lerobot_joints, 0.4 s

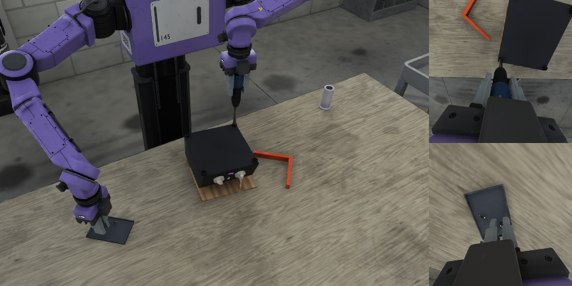R joints 73 68 84 82 -71 -76 -11, 513 -439 35, 4 4 -100, 73 -68 0, 12. L joints 114 33 75 118 -44 -96 101, 390 56 258, 0 0 -100, -15 -99 0, 34. Torso joints 764. Base. Camera 1193 -460 919, -64 35 -68, 48 88 1
{"right_j1.pos": 72.6, "right_j2.pos": 67.6, "right_j3.pos": 83.9, "right_j4.pos": 82.4, "right_j5.pos": -70.9, "right_j6.pos": -75.9, "right_j7.pos": -10.6, "right_grip.pos": 13, "left_j1.pos": 113.7, "left_j2.pos": 32.7, "left_j3.pos": 75.5, "left_j4.pos": 117.7, "left_j5.pos": -43.8, "left_j6.pos": -95.8, "left_j7.pos": 100.9, "left_grip.pos": 36, "t1.pos": 763.7, "forward.pos": 0.0, "left.pos": 0.0, "turn_left.pos": 0.0}

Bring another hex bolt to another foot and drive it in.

{"right_j1.pos": 69.5, "right_j2.pos": 67.5, "right_j3.pos": 87.5, "right_j4.pos": 82.2, "right_j5.pos": -71.8, "right_j6.pos": -76.7, "right_j7.pos": -10.5, "right_grip.pos": 13, "left_j1.pos": 114.6, "left_j2.pos": 33.0, "left_j3.pos": 77.5, "left_j4.pos": 117.0, "left_j5.pos": -40.6, "left_j6.pos": -98.7, "left_j7.pos": 101.7, "left_grip.pos": 0, "t1.pos": 766.4, "forward.pos": 0.0, "left.pos": 0.0, "turn_left.pos": 0.0}
